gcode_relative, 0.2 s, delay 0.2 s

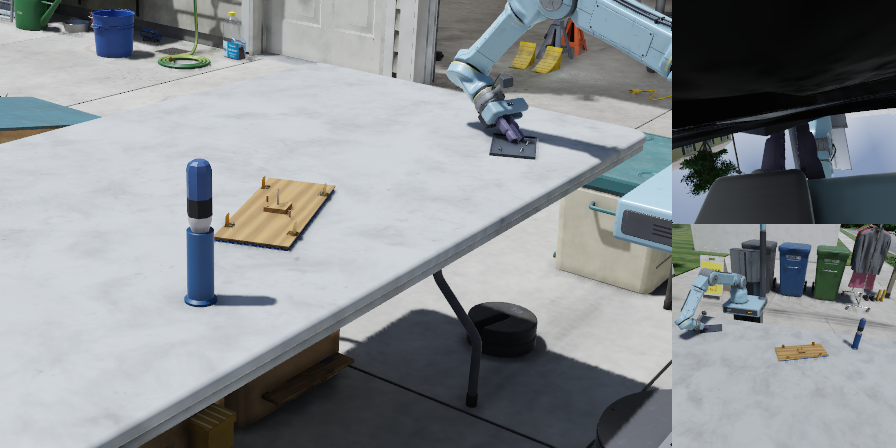R 532 -62 17, -78 25 -58, -31 -95 0, 11. Base. Camera -453 1963 680, 54 -76 -37, -80 -59 4

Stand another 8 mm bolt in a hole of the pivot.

G91 G1 X0.0 Y0.0 Z0.0 A0.0 B0.0 C0.0 S0.4
